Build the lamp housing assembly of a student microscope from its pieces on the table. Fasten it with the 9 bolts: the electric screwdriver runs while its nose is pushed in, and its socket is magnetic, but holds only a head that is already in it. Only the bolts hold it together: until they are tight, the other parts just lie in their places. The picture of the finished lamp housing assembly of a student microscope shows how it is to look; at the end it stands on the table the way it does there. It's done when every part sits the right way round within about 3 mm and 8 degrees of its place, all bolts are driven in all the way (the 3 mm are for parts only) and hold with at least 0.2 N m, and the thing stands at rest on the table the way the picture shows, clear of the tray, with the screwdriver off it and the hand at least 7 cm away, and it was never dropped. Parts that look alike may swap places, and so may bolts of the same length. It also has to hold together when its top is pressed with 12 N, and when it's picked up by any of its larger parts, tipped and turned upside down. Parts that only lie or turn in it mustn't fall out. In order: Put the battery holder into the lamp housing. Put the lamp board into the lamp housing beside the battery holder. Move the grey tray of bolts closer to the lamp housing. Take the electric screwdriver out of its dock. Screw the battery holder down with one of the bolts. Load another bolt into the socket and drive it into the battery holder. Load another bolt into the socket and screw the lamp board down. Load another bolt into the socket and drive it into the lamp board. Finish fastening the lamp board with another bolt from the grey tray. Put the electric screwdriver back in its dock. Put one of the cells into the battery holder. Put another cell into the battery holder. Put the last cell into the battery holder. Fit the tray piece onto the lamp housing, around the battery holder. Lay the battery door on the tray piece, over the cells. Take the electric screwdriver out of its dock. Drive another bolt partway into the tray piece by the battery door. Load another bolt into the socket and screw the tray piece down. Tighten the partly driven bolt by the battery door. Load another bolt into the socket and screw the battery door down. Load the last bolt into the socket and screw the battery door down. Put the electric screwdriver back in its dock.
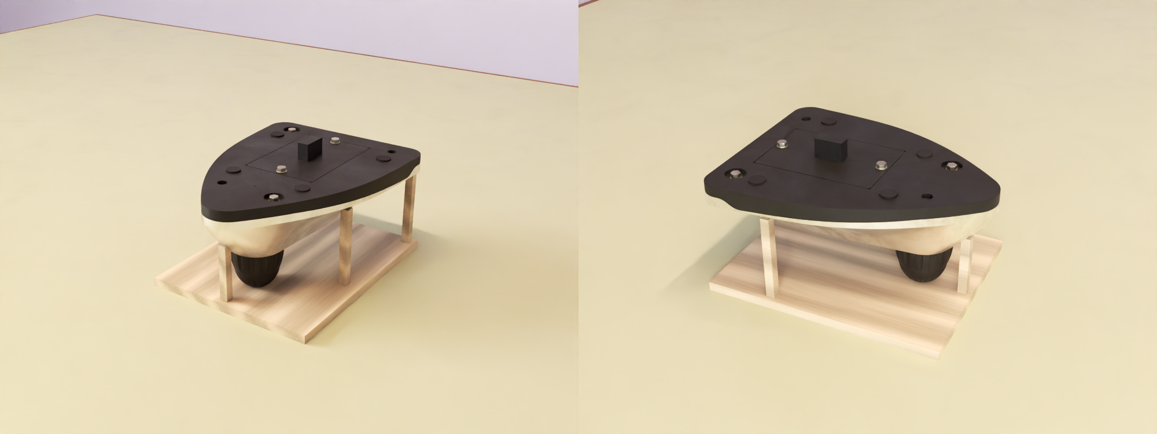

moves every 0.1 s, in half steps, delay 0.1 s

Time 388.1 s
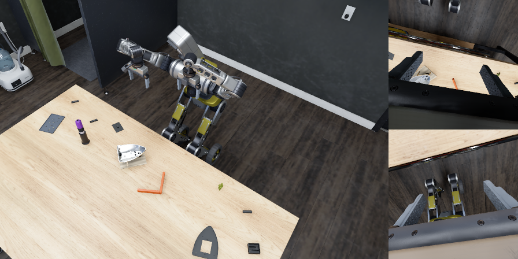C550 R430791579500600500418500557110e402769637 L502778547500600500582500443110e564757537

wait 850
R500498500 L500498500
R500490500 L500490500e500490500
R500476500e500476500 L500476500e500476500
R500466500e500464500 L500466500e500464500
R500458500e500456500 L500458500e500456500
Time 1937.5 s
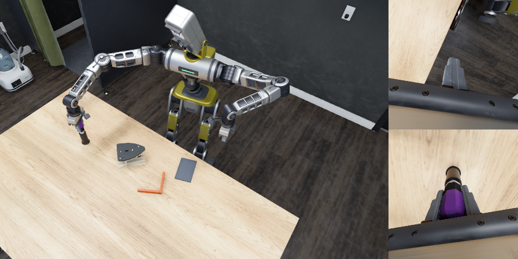C550 R348833523501600500482500402032e382761585 L551804488500600500535500594000e614736520

hold
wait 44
R502502500500498500518 L500500500500500500507
hold
hold
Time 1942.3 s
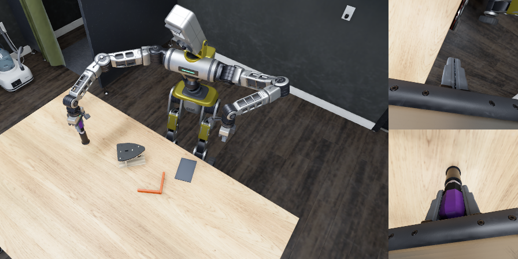C550 R348833524500600500483500402032e382761585 L551804488500600500535500594004e614736520

hold
L500500500500500500508
hold
L500500500500500500516
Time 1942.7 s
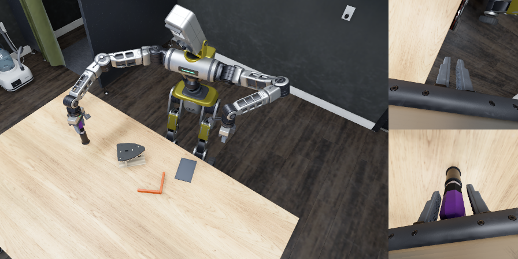C550 R348834523500600500483500401050e382761585 L551804488500600500535500594012e614736520

hold
L500500500500500500508
R500498500
R500492500 L500500500500500500504
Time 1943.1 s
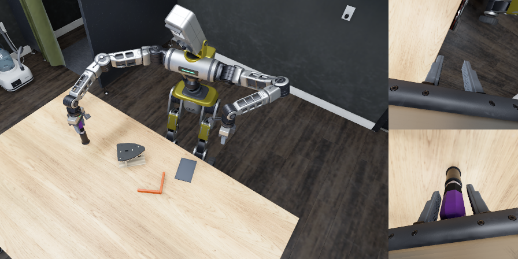C550 R348834523500600500483500401050e382761585 L551804488500600500535500594036e614736520

R500480500
R500468500
R502454500
R502442500e498472506
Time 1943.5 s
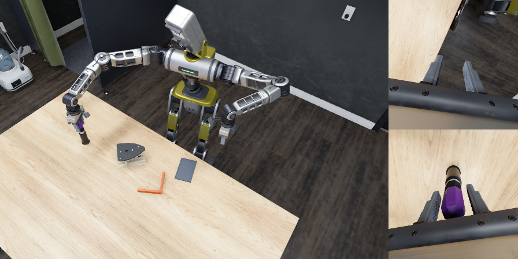C550 R348831524500600500483500401050e382759586 L551804488500600500535500594040e614736520

R500438500
R498438500
R498442500
R500448498
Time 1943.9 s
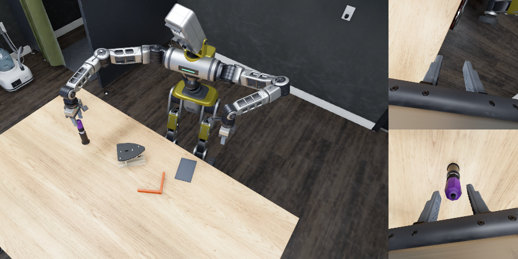C550 R348816524500600500483500401050e381754588 L551805488500600500535500594040e613735520

R500462500
R500478500
R500490500 L500500500
hold
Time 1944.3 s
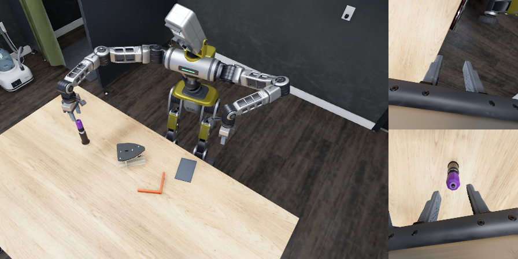C550 R348807524500600500483500401050e381751588 L551804488500600500535500594040e613736520

hold
hold
hold
hold
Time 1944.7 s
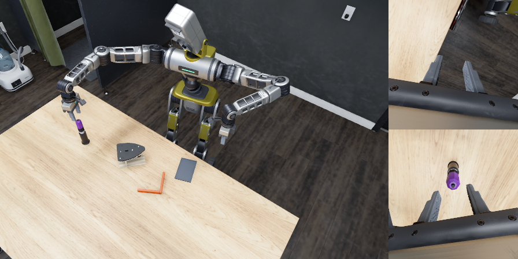C550 R348807523500600500483500401050e381751588 L551804488500600500535500594040e614736520

hold
hold
hold
hold
